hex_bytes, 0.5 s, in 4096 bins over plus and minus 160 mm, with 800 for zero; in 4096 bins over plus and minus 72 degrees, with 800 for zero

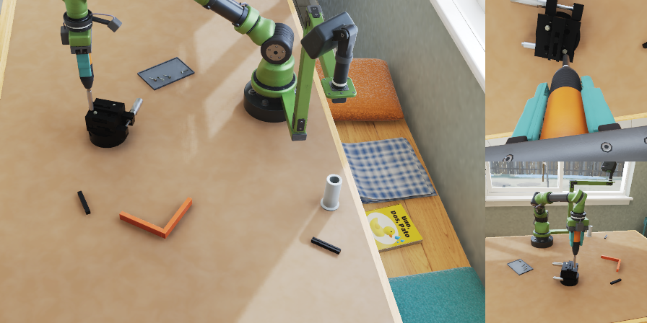R -350 1105 1444, 1 100 0, 14 -1 -99, 36. Camera 1354, 3 70 71, 100 -4 0

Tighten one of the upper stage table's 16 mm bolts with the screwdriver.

8407FE826800800800FFF
